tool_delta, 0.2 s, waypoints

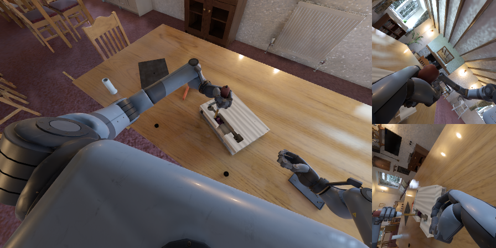R 384 527 127, -91 -2 40, 33 53 78, 0, tips 17 39 107, 24 50 109, 6 44 72, -13 41 64. L 158 414 287, 7 -2 -100, -100 1 -7, 0, tips 38 -58 105, 24 -37 70, 6 -36 70, -12 -32 65. Base. Head 21 62. Camera 648, 0 88 47, 100 0 0

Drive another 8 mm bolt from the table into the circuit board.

R500500500t500500500i500500500m500500500r500500500 L490502500500498500500t499496498i500492486m501492488r500490490 B500500500
